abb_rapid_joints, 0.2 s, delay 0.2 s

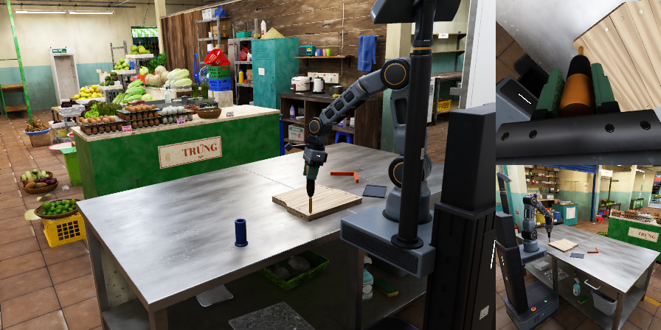R joints -20 4 128 13 41 126, 389 147 950, 8 18 -98, 91 -42 0, 32. Torso joints 455. Base. Camera -700 1111 1415, 81 -51 -28, -54 -84 -4
MoveAbsJ [-19.6,3.6,127.7,12.8,41.1,125.6], vmax, fine, tool0;
g_MoveTo 32.3;
Set_torso [455.0];
Set_base [0.0,0.0,0.0];

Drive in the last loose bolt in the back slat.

MoveAbsJ [-19.6,4.2,128.0,13.0,40.3,125.5], vmax, fine, tool0;
g_MoveTo 0.2;
